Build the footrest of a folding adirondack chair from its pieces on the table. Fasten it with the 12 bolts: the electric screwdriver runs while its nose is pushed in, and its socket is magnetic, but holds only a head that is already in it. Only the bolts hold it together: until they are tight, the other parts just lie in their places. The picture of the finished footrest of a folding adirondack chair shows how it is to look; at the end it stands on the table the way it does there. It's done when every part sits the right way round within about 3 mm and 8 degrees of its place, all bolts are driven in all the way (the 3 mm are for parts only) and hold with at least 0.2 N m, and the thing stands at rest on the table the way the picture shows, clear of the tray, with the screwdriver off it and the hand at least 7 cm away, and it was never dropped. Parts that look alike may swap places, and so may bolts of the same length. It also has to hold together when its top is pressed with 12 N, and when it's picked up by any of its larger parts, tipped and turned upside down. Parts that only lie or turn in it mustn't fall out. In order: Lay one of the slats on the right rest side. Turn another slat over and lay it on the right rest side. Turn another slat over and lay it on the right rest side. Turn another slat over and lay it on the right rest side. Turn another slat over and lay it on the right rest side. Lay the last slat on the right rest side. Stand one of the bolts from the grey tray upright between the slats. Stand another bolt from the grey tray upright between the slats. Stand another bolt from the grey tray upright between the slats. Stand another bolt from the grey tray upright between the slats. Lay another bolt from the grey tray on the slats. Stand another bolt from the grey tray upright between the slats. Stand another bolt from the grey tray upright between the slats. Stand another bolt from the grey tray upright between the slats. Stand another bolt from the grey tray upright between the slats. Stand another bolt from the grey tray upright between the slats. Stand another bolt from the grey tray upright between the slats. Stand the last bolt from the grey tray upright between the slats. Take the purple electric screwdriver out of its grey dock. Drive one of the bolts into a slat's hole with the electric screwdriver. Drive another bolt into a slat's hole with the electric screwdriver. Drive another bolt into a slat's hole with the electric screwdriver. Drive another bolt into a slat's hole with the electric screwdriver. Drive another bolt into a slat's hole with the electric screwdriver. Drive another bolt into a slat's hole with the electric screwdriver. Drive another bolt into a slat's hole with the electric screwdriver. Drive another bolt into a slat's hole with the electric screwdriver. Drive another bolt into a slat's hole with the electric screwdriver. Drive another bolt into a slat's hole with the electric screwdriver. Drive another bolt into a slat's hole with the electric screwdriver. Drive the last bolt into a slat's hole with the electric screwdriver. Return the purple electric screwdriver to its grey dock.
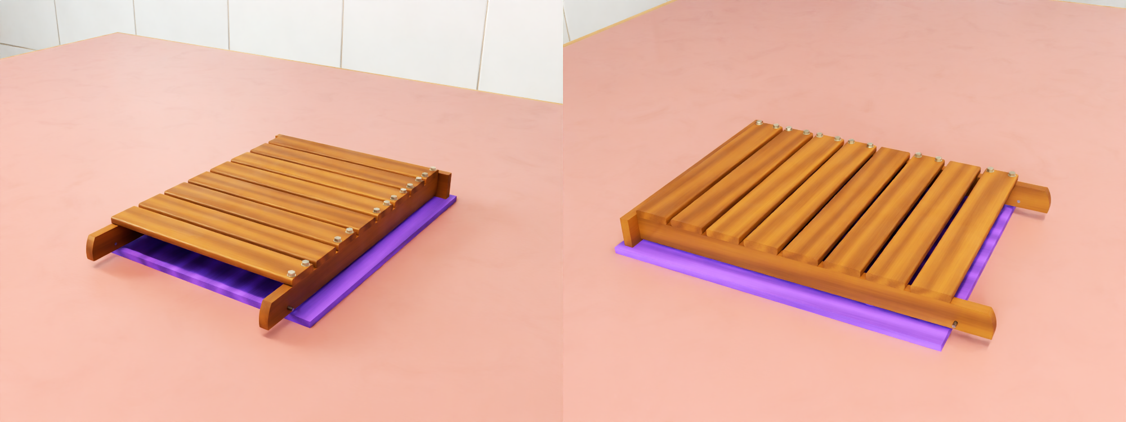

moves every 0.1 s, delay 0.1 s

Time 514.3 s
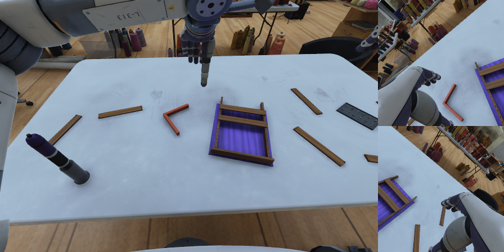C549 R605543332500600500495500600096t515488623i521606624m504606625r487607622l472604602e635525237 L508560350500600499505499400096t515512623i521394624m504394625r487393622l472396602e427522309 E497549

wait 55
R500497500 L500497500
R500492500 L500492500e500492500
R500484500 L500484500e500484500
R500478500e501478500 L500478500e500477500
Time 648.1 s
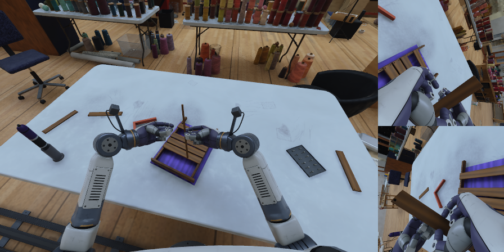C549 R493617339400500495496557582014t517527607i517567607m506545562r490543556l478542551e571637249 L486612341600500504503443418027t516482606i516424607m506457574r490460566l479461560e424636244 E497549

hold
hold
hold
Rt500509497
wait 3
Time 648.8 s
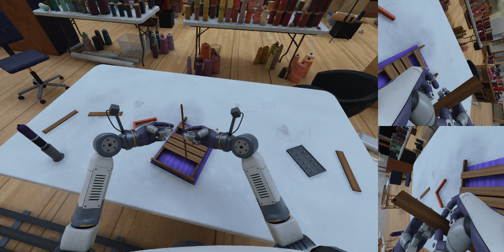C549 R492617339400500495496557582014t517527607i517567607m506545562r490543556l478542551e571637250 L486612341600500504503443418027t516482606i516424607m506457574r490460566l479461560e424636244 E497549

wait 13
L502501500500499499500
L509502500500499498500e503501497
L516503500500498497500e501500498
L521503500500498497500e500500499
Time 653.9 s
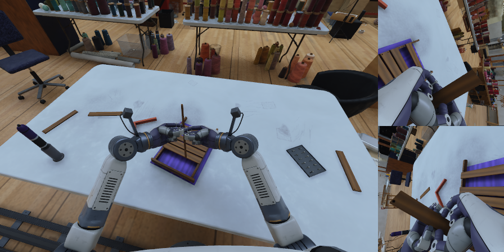C549 R492617339400500495496557582014t516527606i518567607m506545562r490543556l478542551e571637250 L496613341600495508503443418014t517474607i517434608m506455563r490457556l478459551e424636245 E497549

Rt500499500i500501500
Rt500497500i500503500
Rt500495500i500505500
hold
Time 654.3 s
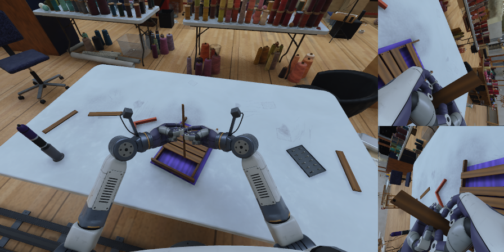C549 R492617339400500495496557582017t516525606i518569607m506545562r490543556l478542551e571637250 L496613341600495508503443418014t517474607i517434608m506455563r490457556l478459551e424636245 E497549

Rt499498500m500500501
Rt500499500i499500500m500499505r500500503l500500503
Rt500497500i499503500m500498507r500498506l501498505
R509500500i499503500m500498507r500499504l501497506
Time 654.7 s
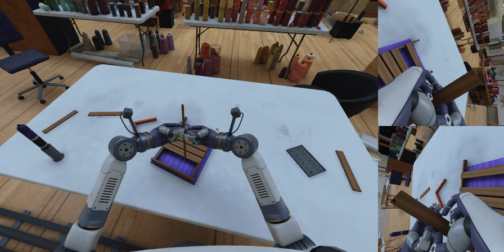C549 R492617339400500495496557582022t516521606i517572607m506544565r490543558l478542552e571637250 L496613341600495508504443418014t517474607i517434608m506455563r490457556l478459551e424636245 E497549

R519500501i499503500m500500506r500498505l500499503
R526500501t500499500m500501505r500498504l500500502
R525500501l501499502
R520500501r500500502l501499503
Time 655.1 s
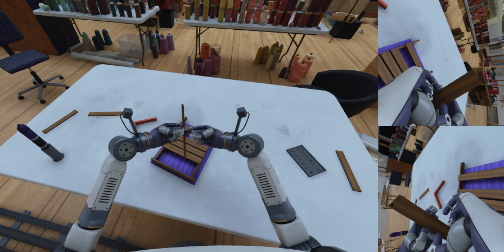C549 R500617339400500495496557582026t516519606i516575607m506543573r490540564l478540557e577635248 L496613341600495508504443418014t517474607i517434608m506455563r490457556l478459551e424636245 E497549

R513500501l500500502
R507500501l500500501
R504500500
Lt501491496
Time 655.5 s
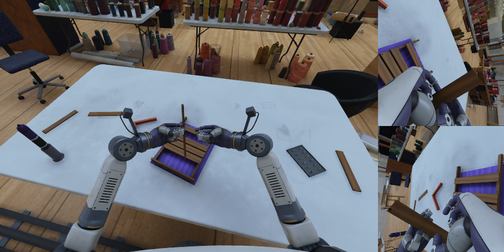C549 R504617339400500495496557582026t516518606i516575607m506544574r490540566l479539560e579635248 L496613341600495508504443418014t517474607i517434608m506455563r490457556l478459551e424636245 E497549

R501500500
hold
hold
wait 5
R502500500501499499500 L500501500501501502500
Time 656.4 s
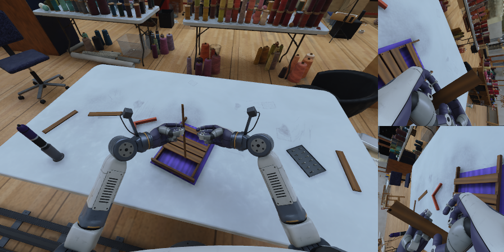C549 R505617339400500495496557582026t516518606i516575607m506544574r490540566l479539560e580635248 L496613341600495508504443418014t517474607i517434608m506455563r490457556l478459551e424636245 E497549

R507501499502497496500 L499504500502503504500
R513503497504495492500 L499508500504505508500
R520506494507493488500 L499512499507508513500
R525508493510492484500 L500515498509510517500
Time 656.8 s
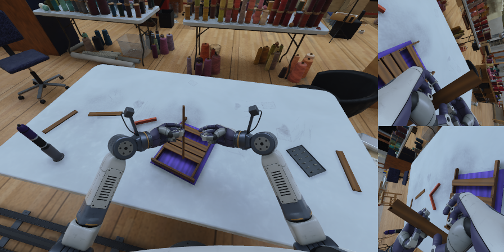C549 R509618338401510490497553585026t516518606i516575607m506544574r490540566l479539560e585633249 L496616341600505501504447415014t517474607i517434608m506455563r490457556l478459551e420634247 E497549

R529508492511491482500 L500516498511512519500
R529507492511490481500 L500517498511512520500
R529507493511489481500 L499517499511512520500
R529507493511489481500 L498518498511512520500
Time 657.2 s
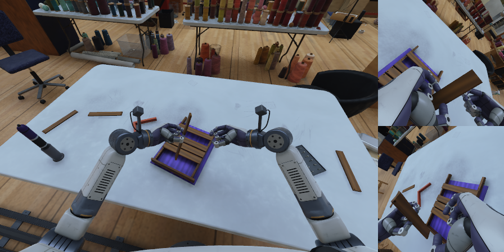C549 R520622335408533482497542591026t516518606i516575607m506544574r490540566l479539560e595628250 L496623340595528490502460408014t517474607i517434608m506455563r490457556l478459551e415632252 E497549

R530507492510490481500 L499518498511512520500
R530507491511490481500 L500518498511512520500
R529508491511490481500 L500518498511511520500
R528509492511490482500 L501518497511511519500
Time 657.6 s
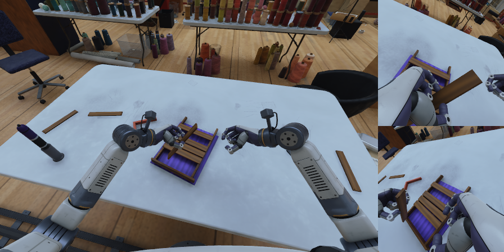C549 R532626331423559477493529596026t516518606i516575607m506544574r490540566l479539560e606621250 L495631339581555482496474404014t517474607i517434608m506455563r490457556l478459551e410628258 E497549

R527509492511490481500 L501518496510512519500
R527510492511490481500 L501518497510512520500
R528510491511490481500 L501519497511512520500
R527509490510490481500 L502519496511512520500
